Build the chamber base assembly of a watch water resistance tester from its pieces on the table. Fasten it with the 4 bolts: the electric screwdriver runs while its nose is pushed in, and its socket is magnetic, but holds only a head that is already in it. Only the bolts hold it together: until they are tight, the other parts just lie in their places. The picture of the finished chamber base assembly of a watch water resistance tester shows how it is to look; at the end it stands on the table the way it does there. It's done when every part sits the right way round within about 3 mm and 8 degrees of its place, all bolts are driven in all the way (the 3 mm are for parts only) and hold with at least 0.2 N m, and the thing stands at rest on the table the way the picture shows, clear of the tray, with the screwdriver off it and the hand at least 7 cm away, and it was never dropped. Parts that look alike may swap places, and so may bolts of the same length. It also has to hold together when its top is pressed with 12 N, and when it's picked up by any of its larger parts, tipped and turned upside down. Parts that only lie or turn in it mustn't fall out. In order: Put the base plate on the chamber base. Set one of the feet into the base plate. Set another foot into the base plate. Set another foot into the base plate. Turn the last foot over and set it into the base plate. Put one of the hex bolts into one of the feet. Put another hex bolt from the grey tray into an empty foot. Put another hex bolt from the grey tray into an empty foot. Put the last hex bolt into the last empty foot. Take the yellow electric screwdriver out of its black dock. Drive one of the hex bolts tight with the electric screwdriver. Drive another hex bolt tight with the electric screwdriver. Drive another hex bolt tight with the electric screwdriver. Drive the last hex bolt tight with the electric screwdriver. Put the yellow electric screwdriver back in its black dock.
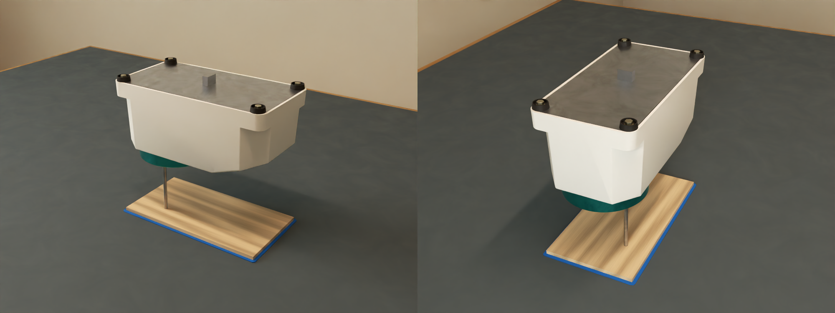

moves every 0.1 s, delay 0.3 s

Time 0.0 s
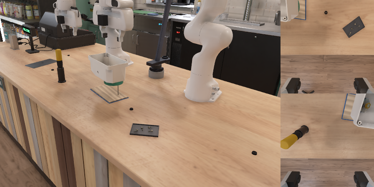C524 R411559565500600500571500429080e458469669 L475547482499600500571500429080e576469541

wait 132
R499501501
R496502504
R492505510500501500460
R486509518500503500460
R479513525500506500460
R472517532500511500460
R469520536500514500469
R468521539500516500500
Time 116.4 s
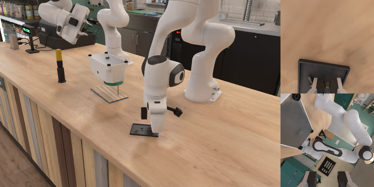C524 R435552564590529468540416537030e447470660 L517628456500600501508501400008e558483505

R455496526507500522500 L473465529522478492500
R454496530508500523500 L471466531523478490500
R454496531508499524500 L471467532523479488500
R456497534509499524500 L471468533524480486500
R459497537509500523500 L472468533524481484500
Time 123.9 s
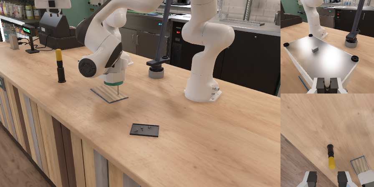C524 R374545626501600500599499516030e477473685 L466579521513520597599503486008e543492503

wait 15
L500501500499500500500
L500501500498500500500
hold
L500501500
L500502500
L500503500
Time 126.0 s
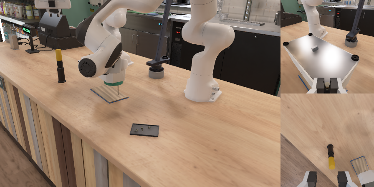C524 R374545626501600500599499516030e477473685 L466580521513521597599502486008e543491503

L500503500
hold
hold
L500500500
hold
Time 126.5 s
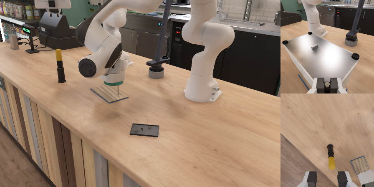C524 R374545626501600500599499516030e477473685 L466581521514521597599502486008e542492503

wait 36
L500500500500500500514
L500500500500500500509
hold
hold
hold
L500497497
L499493492500500500496
L500489484499501503500
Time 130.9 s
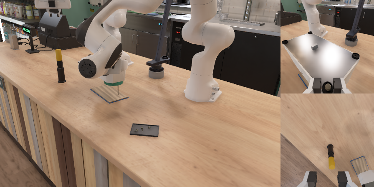C524 R374545626501600500599499516030e477473685 L466581521513521597599502486017e542492503

L502488477497502507500
L506493473493503514500
L509500472490506521500
L512506474488509525500
L513509476487510527500
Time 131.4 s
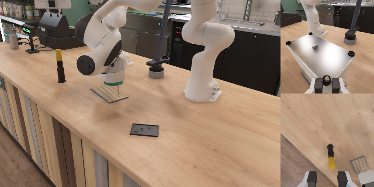C524 R374545626501600500599499516030e477473685 L467576512513528595598512483013e545491503

L513511478486512527500
L513513479486514525500
L514515479486515524500
L515516479485516524500
L515516480485518523500
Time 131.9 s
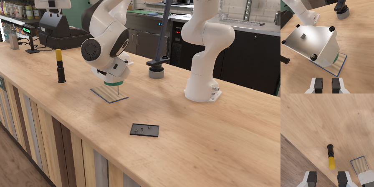C524 R374545626501600500599499516030e477473685 L474581499512554583576549457013e551485507

L515516481485519521500
L515517481485520520500
L515517480485521519500
L515517480485522517500
L515516480484522516500
